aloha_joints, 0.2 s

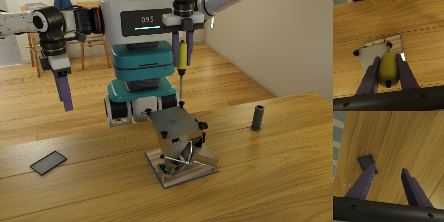R joints 109 70 -93 113 -78 101 -59, 394 -334 298, 0 0 -100, 97 22 0, 60. L joints 122 27 -93 108 -60 92 -98, 357 70 370, 1 0 -100, -2 100 0, 34. Torso joints 394. Base. Camera 1229 -258 753, -81 25 -53, 30 96 0
[2.123, 0.467, -1.618, 1.889, -1.043, 1.609, -1.704, 0.26, 1.898, 1.219, -1.628, 1.973, -1.366, 1.755, -1.026, 0.47, 0.394, 0.000, 0.000, 0.000]

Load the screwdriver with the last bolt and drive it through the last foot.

[2.123, 0.468, -1.618, 1.889, -1.043, 1.610, -1.704, 0.19, 1.898, 1.218, -1.628, 1.973, -1.366, 1.755, -1.026, 0.47, 0.394, 0.000, 0.000, 0.000]
